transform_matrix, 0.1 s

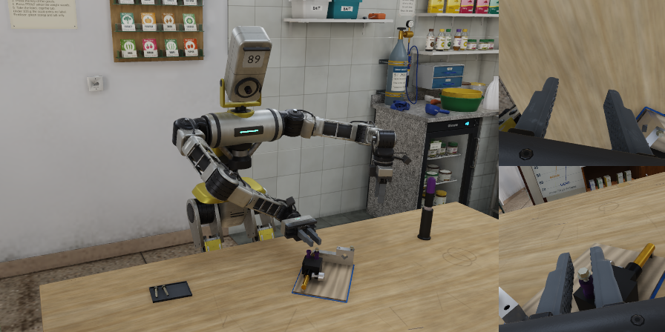R 501 41 101, 99 -2 -11, -2 -100 -1, 18. L 440 350 182, -2 1 -100, 85 -52 -2, 46. Base. Camera 1633 -760 779, -85 43 -30, 45 90 1
right matrix: 0.114 -0.023 0.993 0.501 -0.016 -1.000 -0.021 0.041 0.993 -0.013 -0.114 0.101; gripper: 0.018
left matrix: 0.519 0.855 -0.016 0.440 0.855 -0.519 0.006 0.350 -0.003 -0.017 -1.000 0.182; gripper: 0.046
base: 0.000 0.000 0.000

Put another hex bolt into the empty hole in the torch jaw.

right matrix: 0.158 -0.044 0.986 0.492 -0.114 -0.993 -0.026 0.027 0.981 -0.108 -0.162 0.111
left matrix: 0.519 0.855 -0.016 0.439 0.855 -0.519 0.006 0.350 -0.003 -0.017 -1.000 0.182
